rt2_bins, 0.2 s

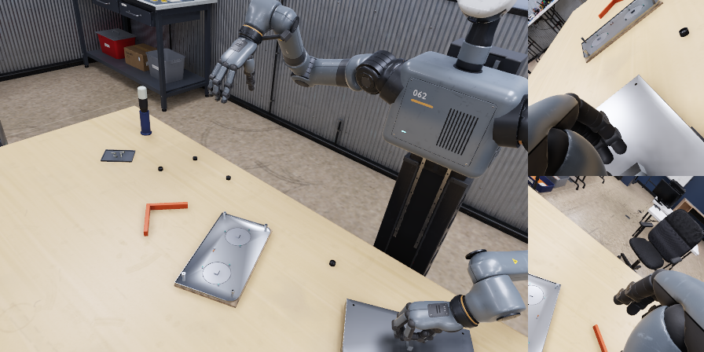R 388 -466 423, 0 0 -100, 100 0 0, 96, tips 17 -13 122, 29 106 123, 6 107 125, -18 107 121. L 445 188 65, 0 0 -100, -45 89 0, 30, tips 17 -23 124, 26 -70 125, 6 -70 124, -13 -40 67. Base. Camera 1113 218 848, -65 -50 -57, -66 75 9

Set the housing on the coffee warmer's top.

0 128 128 128 128 128 128 0 128 128 128 128 128 128 128 128 128 128 128 128 128 128 126 128 128 128 175 128 128 128 128 128 128 128 128 128 128 128 128 128 128 128
